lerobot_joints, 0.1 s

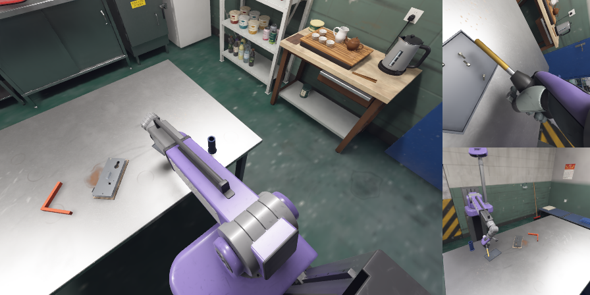R joints 0 73 147 -28 -92 90, 598 -76 34, -32 17 -93, -6 -99 -16, 0, tips 36 65 102, 19 31 74, 6 29 74, -9 26 69, -20 27 70. Torso joints 685. Base. Head -38 55. Camera 14 127 894, 45 -35 -82, -61 -79 0
{"j1.pos": -0.1, "j2.pos": 73.2, "j3.pos": 147.4, "j4.pos": -28.1, "j5.pos": -91.6, "j6.pos": 89.5, "grip.pos": 0, "thumb_x.pos": 36.1, "thumb_y.pos": 65.1, "thumb_z.pos": 102.3, "index_x.pos": 19.0, "index_y.pos": 31.4, "index_z.pos": 73.5, "middle_x.pos": 5.5, "middle_y.pos": 28.6, "middle_z.pos": 73.9, "ring_x.pos": -8.6, "ring_y.pos": 25.9, "ring_z.pos": 68.6, "little_x.pos": -20.0, "little_y.pos": 27.2, "little_z.pos": 69.6, "t1.pos": 685.0, "forward.pos": 0.0, "left.pos": 0.0, "turn_left.pos": 0.0, "pan.pos": -37.9, "tilt.pos": 55.0}

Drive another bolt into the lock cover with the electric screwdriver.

{"j1.pos": -0.2, "j2.pos": 73.7, "j3.pos": 144.7, "j4.pos": -28.1, "j5.pos": -92.2, "j6.pos": 89.4, "grip.pos": 0, "thumb_x.pos": 34.0, "thumb_y.pos": 70.4, "thumb_z.pos": 99.4, "index_x.pos": 19.2, "index_y.pos": 30.4, "index_z.pos": 64.5, "middle_x.pos": 5.5, "middle_y.pos": 28.3, "middle_z.pos": 73.2, "ring_x.pos": -8.6, "ring_y.pos": 27.9, "ring_z.pos": 50.7, "little_x.pos": -17.2, "little_y.pos": 27.1, "little_z.pos": 49.6, "t1.pos": 685.1, "forward.pos": 0.0, "left.pos": 0.0, "turn_left.pos": 0.0, "pan.pos": -37.9, "tilt.pos": 55.0}
